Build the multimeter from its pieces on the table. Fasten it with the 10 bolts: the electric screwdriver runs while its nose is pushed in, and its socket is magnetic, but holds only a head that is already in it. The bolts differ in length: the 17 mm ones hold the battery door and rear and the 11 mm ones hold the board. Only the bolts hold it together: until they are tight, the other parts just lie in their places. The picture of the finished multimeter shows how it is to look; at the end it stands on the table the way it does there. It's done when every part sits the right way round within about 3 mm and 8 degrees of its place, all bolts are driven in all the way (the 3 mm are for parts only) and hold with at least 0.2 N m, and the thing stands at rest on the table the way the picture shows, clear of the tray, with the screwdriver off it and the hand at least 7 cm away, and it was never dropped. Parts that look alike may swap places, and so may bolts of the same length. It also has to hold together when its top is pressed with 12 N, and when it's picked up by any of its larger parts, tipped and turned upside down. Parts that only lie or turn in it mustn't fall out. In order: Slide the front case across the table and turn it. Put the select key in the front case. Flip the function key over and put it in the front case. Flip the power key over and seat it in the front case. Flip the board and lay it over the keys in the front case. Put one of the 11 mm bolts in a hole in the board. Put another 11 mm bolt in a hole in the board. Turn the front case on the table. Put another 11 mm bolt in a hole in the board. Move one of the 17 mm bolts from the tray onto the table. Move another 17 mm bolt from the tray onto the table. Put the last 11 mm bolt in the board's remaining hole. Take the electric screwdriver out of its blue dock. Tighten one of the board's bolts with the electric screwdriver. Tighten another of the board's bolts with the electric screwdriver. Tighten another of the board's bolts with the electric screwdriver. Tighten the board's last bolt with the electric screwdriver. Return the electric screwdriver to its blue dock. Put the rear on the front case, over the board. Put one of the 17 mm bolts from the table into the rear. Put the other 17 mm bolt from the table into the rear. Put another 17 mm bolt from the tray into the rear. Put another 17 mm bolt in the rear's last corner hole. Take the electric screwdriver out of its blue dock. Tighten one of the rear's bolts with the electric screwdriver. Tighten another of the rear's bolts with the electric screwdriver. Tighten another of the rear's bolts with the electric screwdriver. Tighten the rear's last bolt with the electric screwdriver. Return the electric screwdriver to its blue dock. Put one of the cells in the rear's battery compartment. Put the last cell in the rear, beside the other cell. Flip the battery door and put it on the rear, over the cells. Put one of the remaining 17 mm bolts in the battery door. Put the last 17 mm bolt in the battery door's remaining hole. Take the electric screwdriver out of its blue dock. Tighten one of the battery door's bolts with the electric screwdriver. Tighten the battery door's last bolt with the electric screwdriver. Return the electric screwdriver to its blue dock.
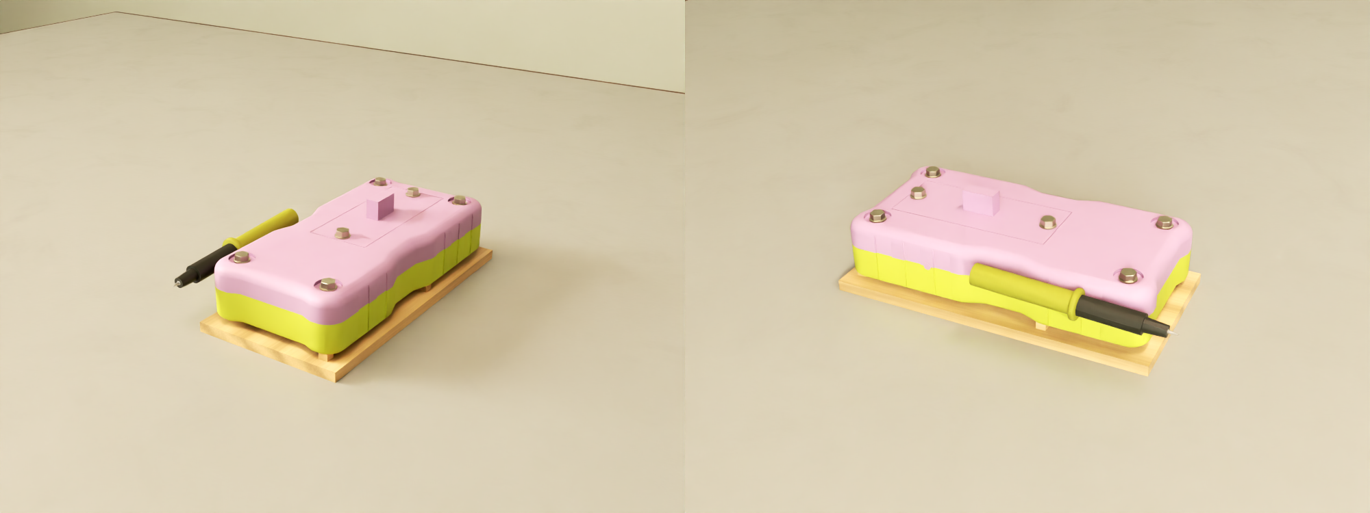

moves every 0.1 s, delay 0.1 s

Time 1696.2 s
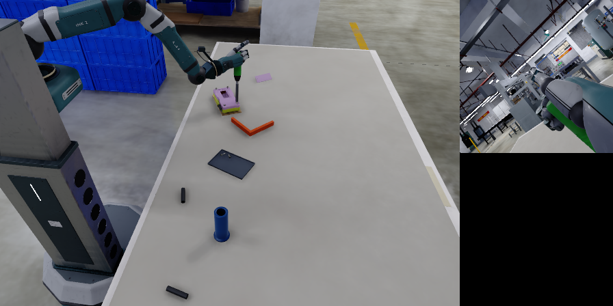C541 R515637573547499589586478455000t567594579i522543577m504541574e422574517

R500500497499500500500
hold
R499500498
R499501498500500500500
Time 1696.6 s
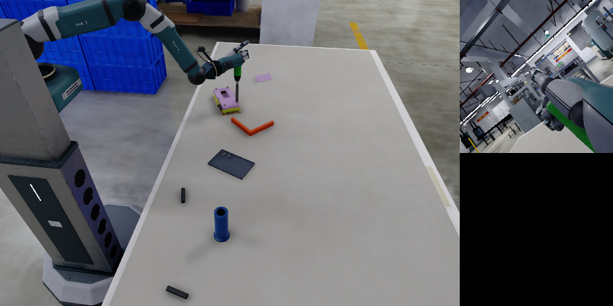C541 R515637572547500588586478454000t567594579i522543577m504541574e422574517

R500501498
R500501497
R499499493503500500500
R499497489506501500500
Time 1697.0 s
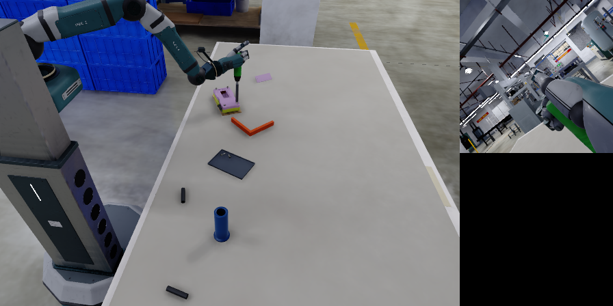C541 R516636571547499588586478454000t567594579i522543577m505541575e422573516

R499497486508500500500
R500498486509500499500
R499499488508500499500
R499499491506500500500
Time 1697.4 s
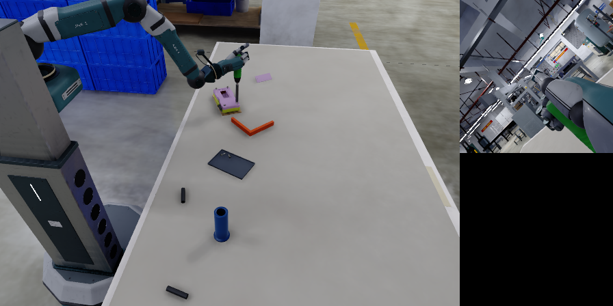C541 R515634565548488587585483451000t567594579i522543577m505541574e423574515

hold
R500501499
hold
hold
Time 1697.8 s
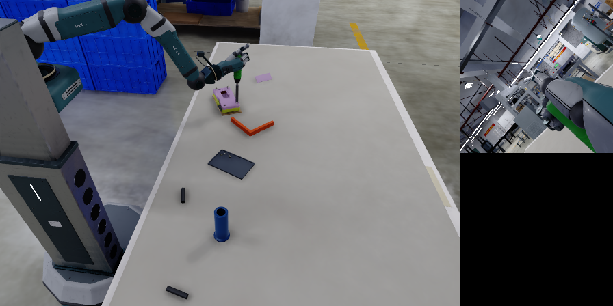C541 R515634563548485586585485450000t567594579i522543577m505541574e423574514

hold
hold
R499502500
R500503500
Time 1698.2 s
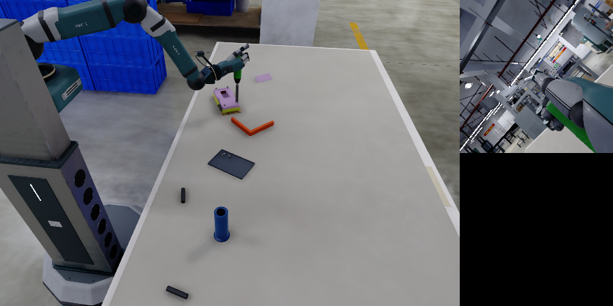C541 R515634563548485586585485450000t567594579i522543577m505541574e423574514

R500503500
R500504500
hold
R499504500
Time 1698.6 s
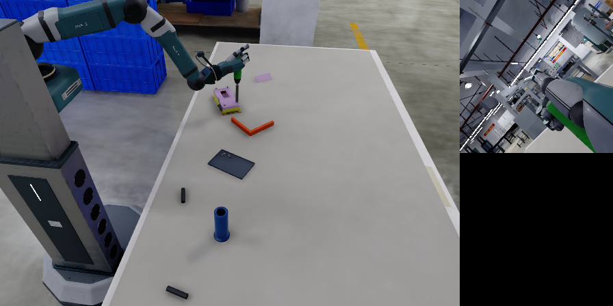C541 R515634563548485586585485450000t567594579i522543577m505541574e423575514

hold
hold
R500503500
hold
